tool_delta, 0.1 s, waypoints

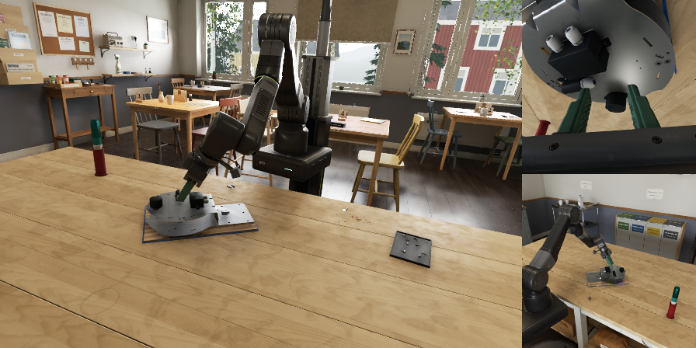R -195 358 816, -50 85 18, -9 16 -98, 42. Base. Camera 1227, 2 34 94, 100 -5 0

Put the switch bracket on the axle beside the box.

R548497484501506478519
